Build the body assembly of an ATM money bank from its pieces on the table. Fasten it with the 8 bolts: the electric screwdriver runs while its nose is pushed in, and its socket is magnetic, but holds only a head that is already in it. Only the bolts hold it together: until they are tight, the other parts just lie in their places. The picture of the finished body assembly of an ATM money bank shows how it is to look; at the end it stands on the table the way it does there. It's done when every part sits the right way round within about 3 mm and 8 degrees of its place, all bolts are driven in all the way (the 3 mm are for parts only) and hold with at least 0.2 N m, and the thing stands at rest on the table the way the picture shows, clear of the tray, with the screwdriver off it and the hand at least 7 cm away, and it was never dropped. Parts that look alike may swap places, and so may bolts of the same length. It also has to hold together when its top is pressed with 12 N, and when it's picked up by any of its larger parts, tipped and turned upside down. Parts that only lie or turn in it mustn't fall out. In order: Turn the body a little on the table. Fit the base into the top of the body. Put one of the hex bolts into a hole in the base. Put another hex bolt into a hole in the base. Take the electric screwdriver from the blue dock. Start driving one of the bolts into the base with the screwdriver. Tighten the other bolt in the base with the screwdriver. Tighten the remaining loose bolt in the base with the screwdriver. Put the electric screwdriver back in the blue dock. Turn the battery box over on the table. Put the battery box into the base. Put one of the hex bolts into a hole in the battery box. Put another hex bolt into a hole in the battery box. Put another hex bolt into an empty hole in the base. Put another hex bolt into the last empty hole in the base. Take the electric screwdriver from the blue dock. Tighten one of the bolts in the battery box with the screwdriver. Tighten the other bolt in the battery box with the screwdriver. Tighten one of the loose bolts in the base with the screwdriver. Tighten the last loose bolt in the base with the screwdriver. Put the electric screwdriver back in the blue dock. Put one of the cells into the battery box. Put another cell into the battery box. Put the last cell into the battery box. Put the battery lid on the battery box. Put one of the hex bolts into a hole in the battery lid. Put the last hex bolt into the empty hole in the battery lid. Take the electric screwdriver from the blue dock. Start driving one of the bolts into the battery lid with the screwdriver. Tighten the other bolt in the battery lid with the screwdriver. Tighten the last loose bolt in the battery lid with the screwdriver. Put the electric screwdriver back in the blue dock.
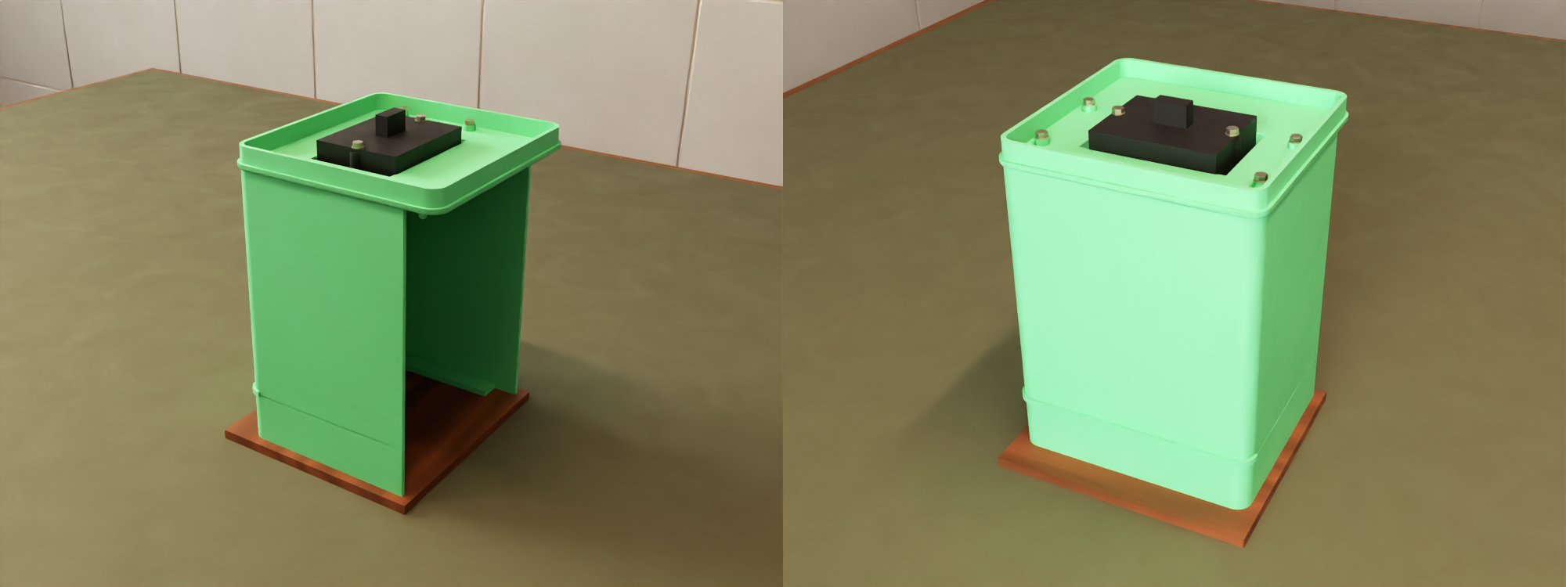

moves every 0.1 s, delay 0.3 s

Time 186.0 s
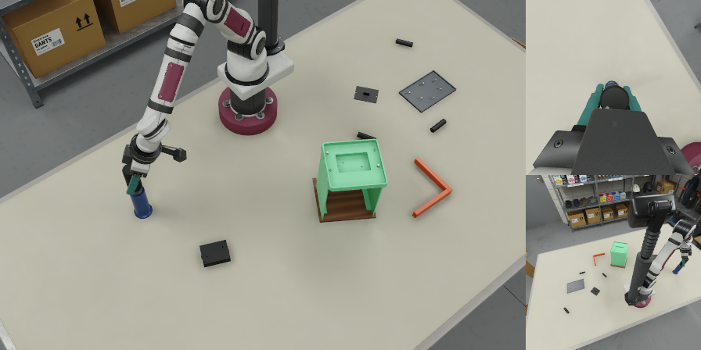C557 R424813448465594501506501600051

R504491500
R507481499
R511470499
R513465499
R514466500
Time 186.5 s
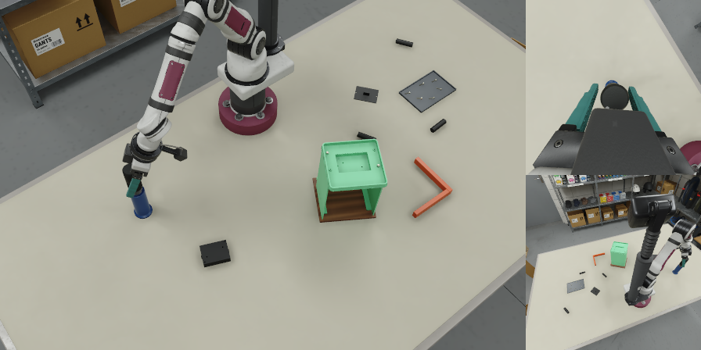C557 R425811448465594501506501600056

R511473500
R507482500
R503491500
R501497500
hold
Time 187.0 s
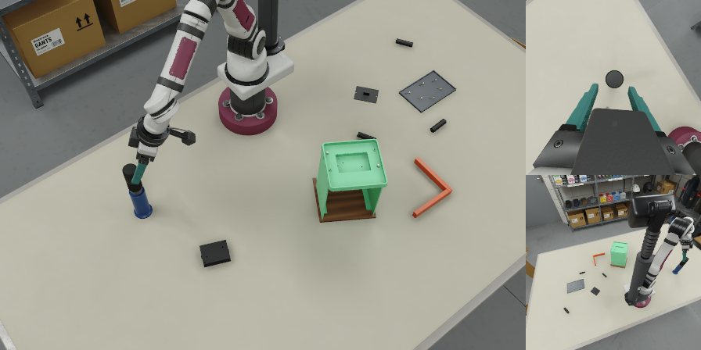C557 R431795448465594501506501600056

hold
hold
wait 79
R501500500500500499524
R505503498500501496500
R511506496500502490500
